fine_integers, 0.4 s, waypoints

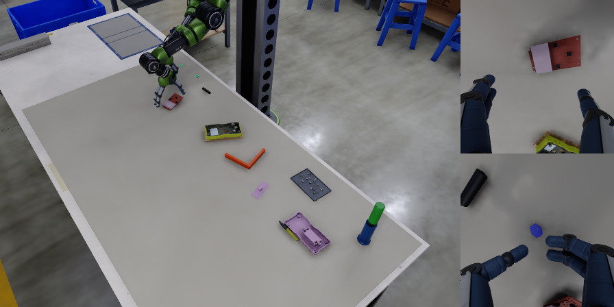R 493 -13 789, 3 -2 -100, -81 58 -4, 24, tips 0 -21 129, 12 20 131, -12 20 131. L 599 221 846, 0 1 -100, -100 0 0, 126, tips 0 75 145, 12 -74 147, -12 -74 147. Base. Camera 1226 1579 1995, -41 -56 -73, -81 59 0
49295,-1295,78935,-14307,27726,-534,2446,0,-2140,12930,1151,2016,13054,-1151,2017,13053,59874,22137,84551,-22191,22224,104,12610,0,7518,14543,1151,-7409,14653,-1152,-7409,14653,0,0,0

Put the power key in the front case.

48776,-1932,75759,-14276,27669,-595,2473,0,-2160,12939,1151,2071,13100,-1152,2071,13100,59876,22140,84552,-22187,22220,111,12610,0,7520,14542,1152,-7410,14652,-1152,-7410,14652,0,14,0
